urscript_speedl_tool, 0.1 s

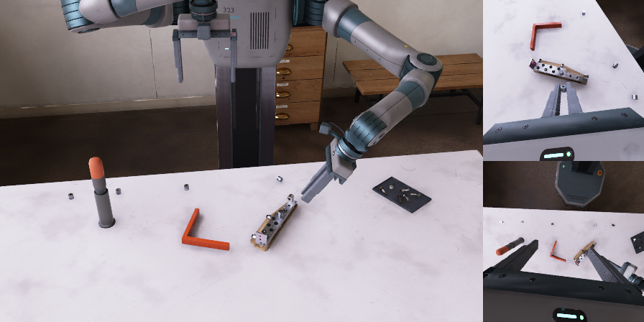R -97 641 1319, 0 100 0, 100 0 1, 128. L 173 925 1168, -53 85 5, 9 -1 100, 15. Base. Camera 1032, 0 57 82, 100 1 0

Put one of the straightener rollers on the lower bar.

speedl(in_tool([0.000, 0.000, 0.000, 0.00, 0.00, 0.00]), a=5) # right
rq_move(0) # right
speedl(in_tool([0.060, -0.082, 0.085, 0.51, 1.04, -0.47]), a=5) # left
rq_move(230) # left
set_base([0.000, 0.000, 0.00])
